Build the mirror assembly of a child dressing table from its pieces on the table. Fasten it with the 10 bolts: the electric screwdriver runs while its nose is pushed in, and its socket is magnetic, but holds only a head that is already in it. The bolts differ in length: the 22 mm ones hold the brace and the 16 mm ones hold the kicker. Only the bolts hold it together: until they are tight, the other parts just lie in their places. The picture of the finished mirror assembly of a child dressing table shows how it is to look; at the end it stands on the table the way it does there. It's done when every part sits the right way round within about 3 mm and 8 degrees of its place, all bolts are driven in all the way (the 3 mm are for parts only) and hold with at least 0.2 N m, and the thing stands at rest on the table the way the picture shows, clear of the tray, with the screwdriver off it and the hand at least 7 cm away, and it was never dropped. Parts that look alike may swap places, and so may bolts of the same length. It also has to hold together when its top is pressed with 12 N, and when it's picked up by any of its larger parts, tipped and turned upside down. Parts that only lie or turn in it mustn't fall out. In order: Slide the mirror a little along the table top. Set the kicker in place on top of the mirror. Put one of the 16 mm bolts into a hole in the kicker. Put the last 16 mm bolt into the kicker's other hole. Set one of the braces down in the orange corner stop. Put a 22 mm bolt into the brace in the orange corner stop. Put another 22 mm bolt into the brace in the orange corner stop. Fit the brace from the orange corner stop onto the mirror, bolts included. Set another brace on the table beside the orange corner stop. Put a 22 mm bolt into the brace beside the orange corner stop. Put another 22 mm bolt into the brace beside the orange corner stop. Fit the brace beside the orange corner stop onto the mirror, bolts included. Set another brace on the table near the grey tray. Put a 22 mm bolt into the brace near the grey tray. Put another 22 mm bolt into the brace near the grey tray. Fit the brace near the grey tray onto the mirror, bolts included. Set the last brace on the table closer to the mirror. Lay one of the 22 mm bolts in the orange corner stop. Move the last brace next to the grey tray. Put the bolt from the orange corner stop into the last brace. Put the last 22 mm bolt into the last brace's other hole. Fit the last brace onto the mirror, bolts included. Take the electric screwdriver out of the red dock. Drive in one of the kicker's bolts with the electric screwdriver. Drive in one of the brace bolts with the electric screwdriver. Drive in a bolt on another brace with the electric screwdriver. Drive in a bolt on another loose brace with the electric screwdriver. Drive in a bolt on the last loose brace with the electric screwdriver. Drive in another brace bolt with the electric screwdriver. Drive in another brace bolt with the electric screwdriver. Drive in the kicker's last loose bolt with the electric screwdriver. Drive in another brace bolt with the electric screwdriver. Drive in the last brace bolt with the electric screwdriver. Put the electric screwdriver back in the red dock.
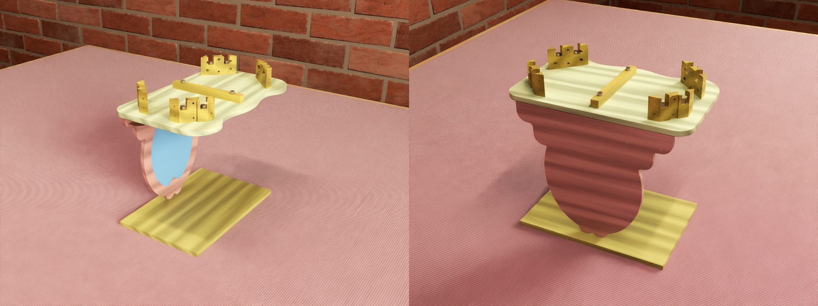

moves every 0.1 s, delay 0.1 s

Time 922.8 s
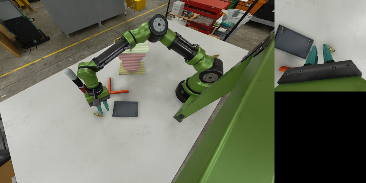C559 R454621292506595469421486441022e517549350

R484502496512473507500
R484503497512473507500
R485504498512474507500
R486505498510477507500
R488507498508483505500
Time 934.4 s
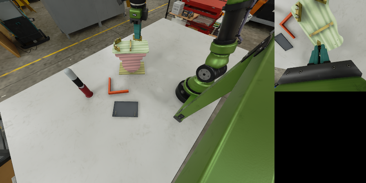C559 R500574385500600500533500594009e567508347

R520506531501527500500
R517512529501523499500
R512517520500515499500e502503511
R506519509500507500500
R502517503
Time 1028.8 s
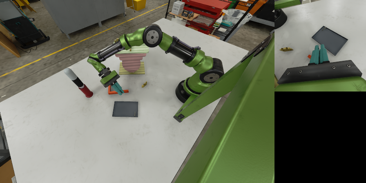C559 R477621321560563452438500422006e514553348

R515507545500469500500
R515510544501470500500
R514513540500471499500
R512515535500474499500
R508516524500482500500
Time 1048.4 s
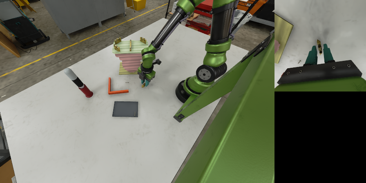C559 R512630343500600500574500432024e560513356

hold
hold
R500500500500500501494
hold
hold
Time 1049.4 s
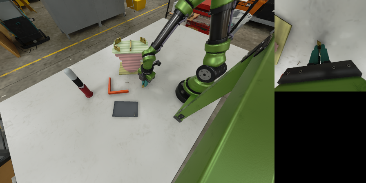C559 R512632343500600500574500432010e559514356

hold
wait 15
R500499500
R499494500
R499488499500501500500
R496484494500506500500
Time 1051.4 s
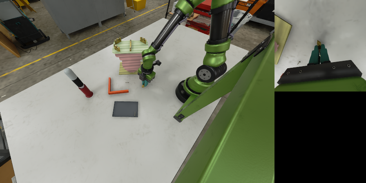C559 R512631343500600500574500432009e560513356

R492483487500513499500
R485486477500521499500
R479491469499527500500
R478498467500528500500e479505493
R481505470500526500500
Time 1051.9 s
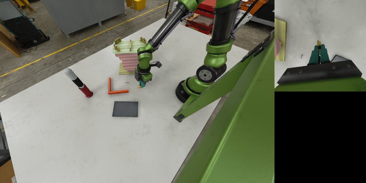C559 R506623334500600500551500414009e559511349

R487512478500520500500
R492515488500513501500
R496515495
R499512499
R501506500499500500500
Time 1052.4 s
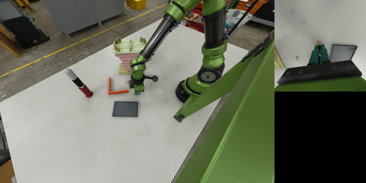C559 R499629323500600500522501402009e548515347

hold
R500500500
hold
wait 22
R500501500
R500502500
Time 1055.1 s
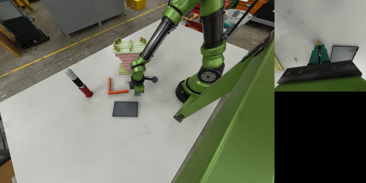C559 R499631323500600500522500402009e547516348

R500503500
hold
R500501500
R500501500500500500510
hold
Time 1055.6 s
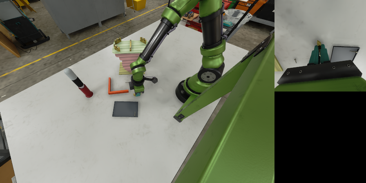C559 R499632324500600500522500402009e546517348

hold
hold
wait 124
R500499500
R500494500
R499488500500501501493
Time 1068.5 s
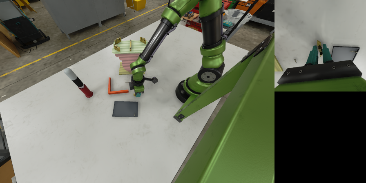C559 R499631324500600500522500402019e546517348

R496481504500502506500
R491478510499503512500
R484482520498506518500
R479490528498508523500
R479496529499507523500
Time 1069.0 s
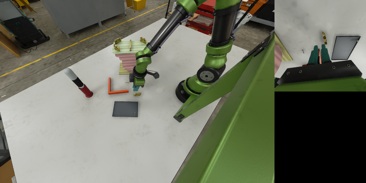C559 R494622330479598499515502401012e557511345

R482500526499506521500
R486502520498505517500
R490504514498504513500
R491504513499503511500
R489504516499504514500
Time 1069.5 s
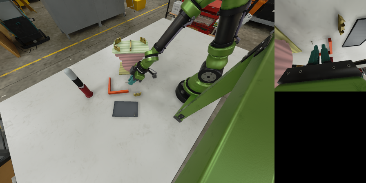C559 R486623341449586499504502400012e559509340

R488507521499505516500
R490510520500505515500
R494513514500504511500
R496513507500502506500
R498511502
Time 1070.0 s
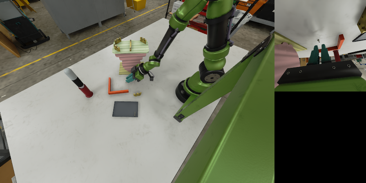C559 R481628349430571502497500400012e547514337

hold
R500502500
hold
R500500500
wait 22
R500502500
R500504500500499501500
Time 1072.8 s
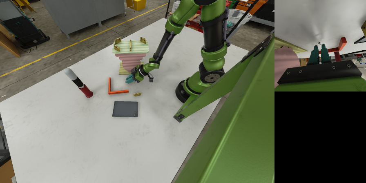C559 R481631349430571502497500400012e543516338

R500506500
R500506500
hold
R500502500
R500501500500500500497
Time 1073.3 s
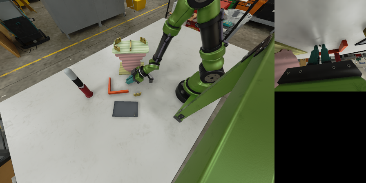C559 R481633349429570502497500400012e541518339

hold
hold
hold
R500501500500500499497
hold
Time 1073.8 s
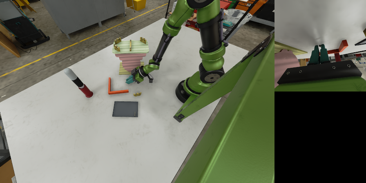C559 R481633349429570502497500400007e541518339

R500501500500500500500
hold
hold
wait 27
R500498500
R500493500
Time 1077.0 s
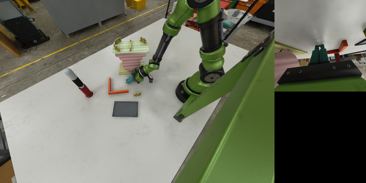C559 R481633349429571502497500400006e541518339

R500489498502498499500
R502488496505495496500
R505490493509490493500
R507492491513485490500
R508494488515482487500
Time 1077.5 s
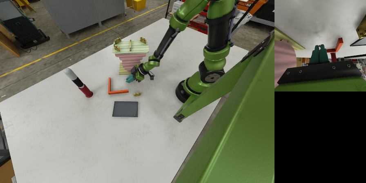C559 R482628347434575502509510401006e547513336

R509494487516482486500
R510495487517481487500
R511496488517481487500
R511496488517481486500
R511496488517482486500
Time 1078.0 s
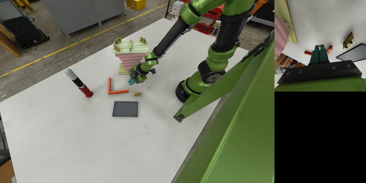C559 R488625341454588508547532418006e555509329

R510496488517482487500
R510496488516481487500
R510496489516481486500
R510497489517481486500
R510498488517481486500
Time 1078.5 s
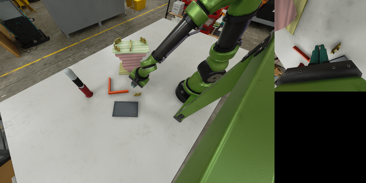C559 R493623334471593523580537452006e558508326

R510498488517482487500
R510498488517482487500
R510498488517481486500e489505493
R510499489517481486500
R509500489516482487500e485507495
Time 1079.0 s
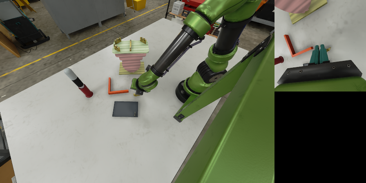C559 R499621328482588545597523494006e554510321

R508500488515483488500e483508497
R506501491514485489500
R504505494510489492500e483510497
R503510495506493495500
R502512497503497498500
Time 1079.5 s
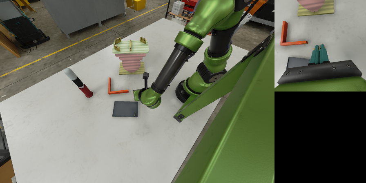C559 R502623323484578561597502523006e546514319

R501512499501499499500
R500508501
R500504500
R500501500
hold
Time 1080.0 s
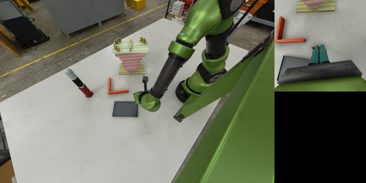C559 R502627323484577562597500525006e541517317

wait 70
R500501500
R500503500
R500503500
R500502500
R500502500
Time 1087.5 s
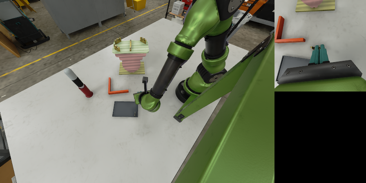C559 R502628323484577562597500525006e540518317

R500502500
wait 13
R500500500500500500505
R500500500500500500504
hold
hold
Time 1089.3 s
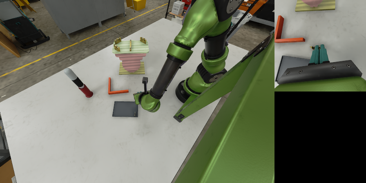C559 R502628323484577562597500525011e540518317

hold
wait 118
R500499499
R501495498
R500491494501501500500e503498502
R498488488502503500500e498501501
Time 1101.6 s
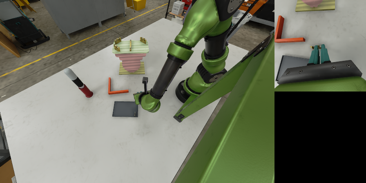C559 R502628322484577562597500525010e540517317

R496487480504506500500e490507498
R493490470506510501500e478517493
R490494463507512501500e469528488
R490499459508513501500e466535483
R490502460508513500500e468539479
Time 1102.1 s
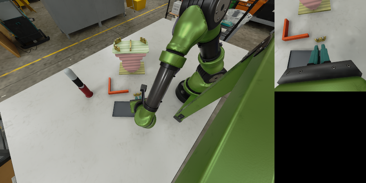C559 R499622309492572569599500512010e532524315

R492506465507512500500e474538479
R494509473505509501500e481534482
R496513483503506501500e485528488
R497515490502503500500e488523494
R498513497501502500500
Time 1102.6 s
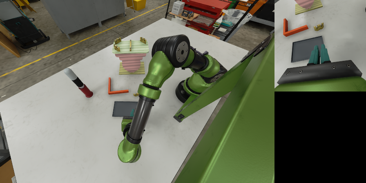C559 R496626293506564577600500493010e520543305

R499509499e494510502
hold
hold
hold
hold
hold
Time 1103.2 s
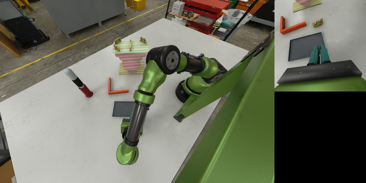C559 R495629292507563577600500491010e517548305

hold
hold
R500501500
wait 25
R500503501
R500505501500499500500e496506504
R500504500500498500500
